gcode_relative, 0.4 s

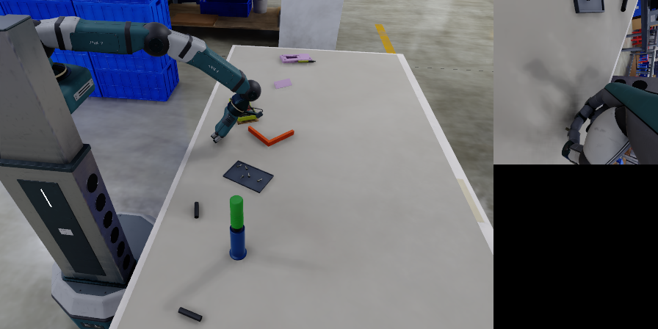R 242 -473 768, 42 46 -78, -89 39 -24, 0, tips 18 38 106, 20 52 108, 7 44 67. Base. Camera -795 -724 1551, 74 10 -66, 13 -99 0

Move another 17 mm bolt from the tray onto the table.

G91 G1 X0.0 Y-0.1 Z-4.4
M100 (thumb) -0.5 -1.0 -0.4
M100 (index) 0.6 0.7 1.1
M100 (middle) 0.0 0.2 1.2
